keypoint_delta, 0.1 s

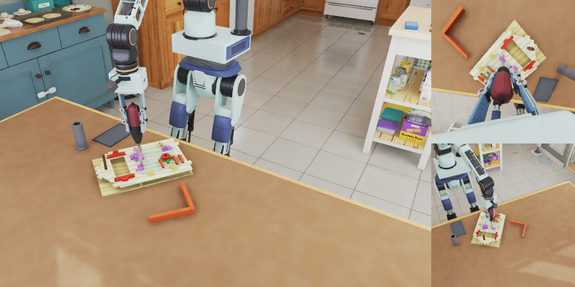R -250 589 1022, 2 100 0, -99 2 13, 34. Base. Camera 773, 0 54 84, 100 0 0

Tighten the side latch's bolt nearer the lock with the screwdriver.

R500503500466500506534499497 B500500500
